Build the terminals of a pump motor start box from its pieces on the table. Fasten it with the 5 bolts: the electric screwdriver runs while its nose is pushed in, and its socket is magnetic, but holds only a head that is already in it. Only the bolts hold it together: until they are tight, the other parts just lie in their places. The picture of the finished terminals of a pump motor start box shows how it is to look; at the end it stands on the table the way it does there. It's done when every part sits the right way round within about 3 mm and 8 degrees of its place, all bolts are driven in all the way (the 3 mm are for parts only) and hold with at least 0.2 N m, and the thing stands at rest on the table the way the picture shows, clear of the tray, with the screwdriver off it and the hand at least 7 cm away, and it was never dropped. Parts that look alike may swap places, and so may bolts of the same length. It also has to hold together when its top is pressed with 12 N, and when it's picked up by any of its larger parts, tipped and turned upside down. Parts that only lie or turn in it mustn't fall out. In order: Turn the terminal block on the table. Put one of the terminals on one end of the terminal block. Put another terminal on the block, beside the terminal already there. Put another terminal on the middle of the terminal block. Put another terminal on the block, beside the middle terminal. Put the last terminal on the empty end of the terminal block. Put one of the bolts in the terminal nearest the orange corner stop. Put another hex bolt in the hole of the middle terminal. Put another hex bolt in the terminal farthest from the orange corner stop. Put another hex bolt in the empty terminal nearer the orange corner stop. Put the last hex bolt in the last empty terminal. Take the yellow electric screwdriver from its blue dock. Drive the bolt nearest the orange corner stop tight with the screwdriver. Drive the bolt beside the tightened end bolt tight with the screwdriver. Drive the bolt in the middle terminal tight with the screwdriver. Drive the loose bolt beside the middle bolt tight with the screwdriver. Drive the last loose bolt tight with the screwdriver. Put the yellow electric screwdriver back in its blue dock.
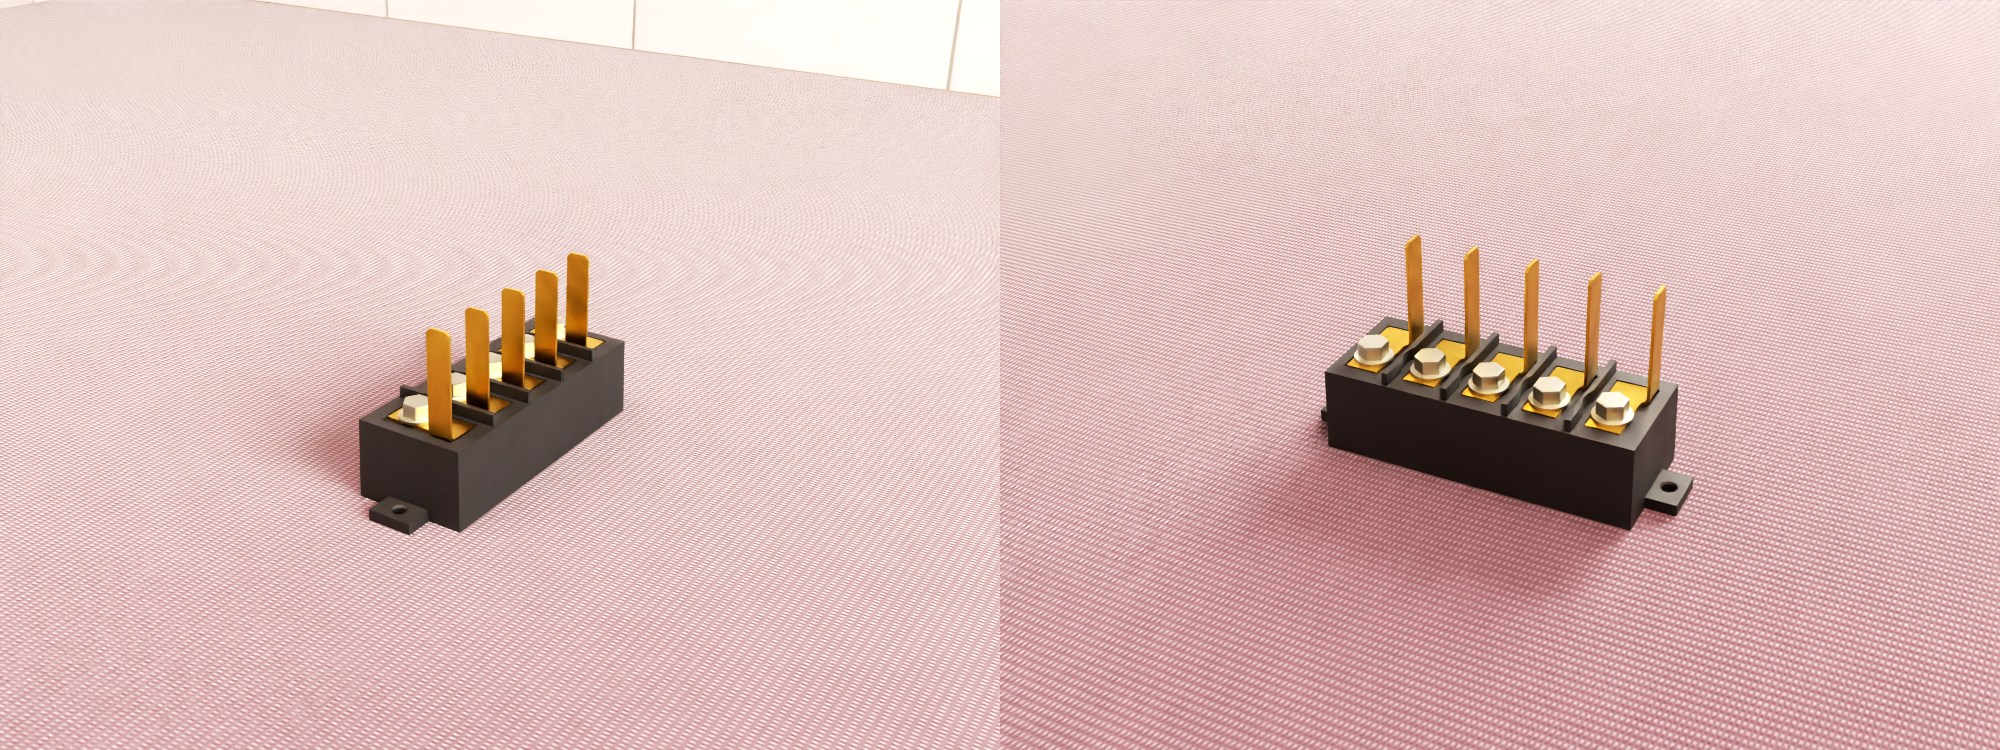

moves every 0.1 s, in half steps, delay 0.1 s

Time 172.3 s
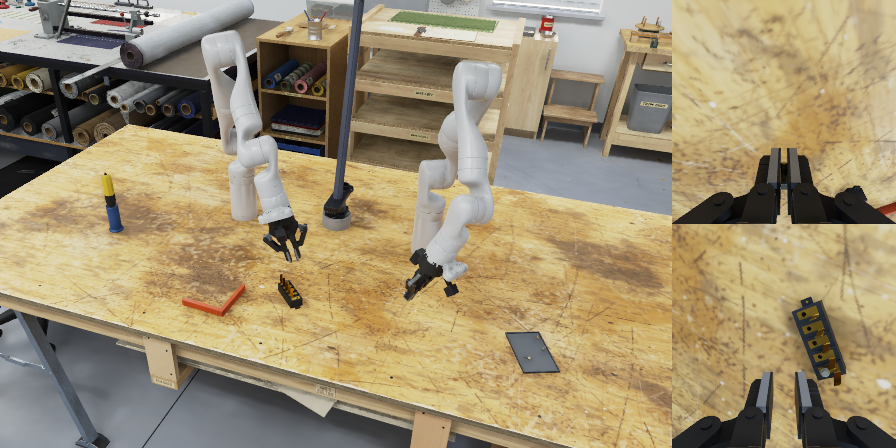C532 R476736583531595490405532507015e426610646 L550747557462591513435483426004e586610592

R505484490522574480500 L401484528513480511500
R509484491524572478500 L401486528515480512500e482500498
R509484491524572478500 L403486528515482510500
R507484489526570479500 L403486526515482510500
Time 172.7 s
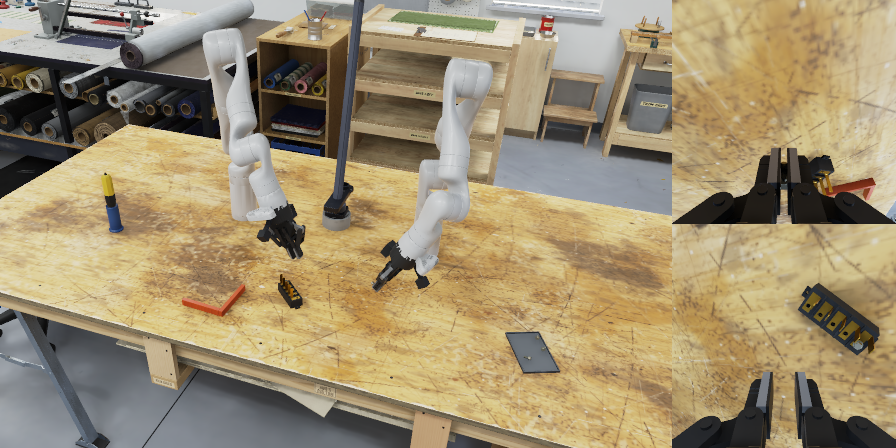C532 R477733581539591487430539560015e426609648 L529744563453587517447488416004e581610592

R507484491529570477500 L401484524515482510500
R505482490531570477500 L401486524515482512500
R505482490531568477500 L403488524515482512500
R507482491533568475500 L411488523515484510500
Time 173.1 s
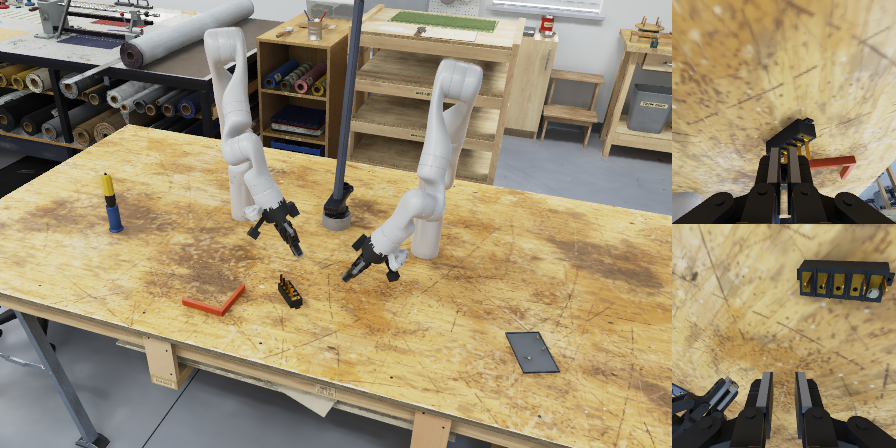C532 R479729579546587484477529593015e427608650 L508741568445581520459495409004e574611591

R507486491533566475500 L424490520513486507500
R509488491533560477500 L444492514510490505500
R511496491528550479500 L465494508506494505500
R515510490520536486500 L484496502
